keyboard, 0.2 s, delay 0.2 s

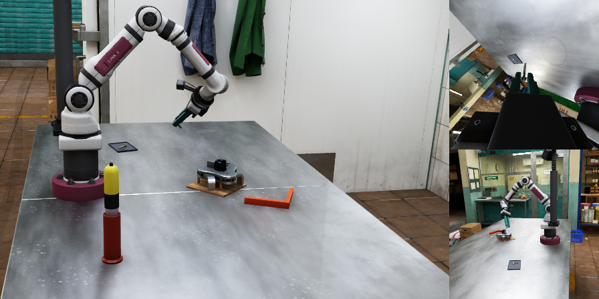R -137 455 1889, -53 63 56, -27 50 -82, 13. Camera 1391, 1 28 96, 100 -4 0

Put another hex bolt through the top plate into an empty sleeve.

> d21 r1 s24 e6 j5 x13
